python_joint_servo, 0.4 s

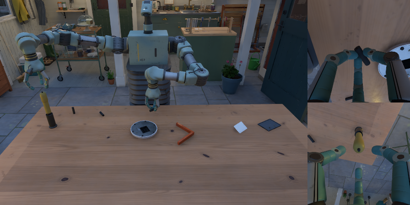R joints 126 61 -125 57 -115 120 -124, 484 -595 1041, 0 0 -100, -26 -97 0, 62, tips 0 -39 147, 34 19 146, -34 19 147. L joints 74 19 -84 116 -144 119 89, 390 29 826, -1 0 -100, 82 57 0, 10, tips 0 19 146, 7 -7 145, -8 -6 145. Torso joints 310. Base. Camera 1532 41 1545, -86 -1 -51, 0 100 -1
right.servo_j([2.202, 1.062, -2.183, 0.988, -2.015, 2.093, -2.166])
right.gripper.move(0.062)
right.move_thumb(0.000, -0.039, 0.147)
right.move_index(0.034, 0.019, 0.146)
right.move_middle(-0.034, 0.019, 0.147)
left.servo_j([1.289, 0.336, -1.472, 2.020, -2.515, 2.083, 1.559])
left.gripper.move(0.010)
left.move_thumb(0.000, 0.019, 0.146)
left.move_index(0.007, -0.007, 0.145)
left.move_middle(-0.008, -0.006, 0.145)
torso.move(0.310)
base.move(0.000, 0.000, 0.000)

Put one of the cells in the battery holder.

right.servo_j([2.202, 1.062, -2.183, 0.988, -2.014, 2.092, -2.165])
right.move_index(0.034, 0.019, 0.147)
left.servo_j([1.256, 0.259, -1.330, 1.683, -2.522, 2.160, 1.905])
left.gripper.move(0.000)
left.move_thumb(0.000, 0.012, 0.144)
left.move_index(0.003, -0.002, 0.142)
left.move_middle(-0.004, -0.002, 0.142)
